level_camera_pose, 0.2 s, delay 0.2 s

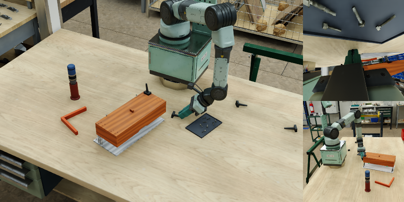R 142 1221 1500, -68 72 12, -18 0 -98, 7. Camera 1239, 0 61 80, 100 0 0
R536805625432572512482500402007

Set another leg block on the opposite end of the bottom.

R535790625436576514477499403000
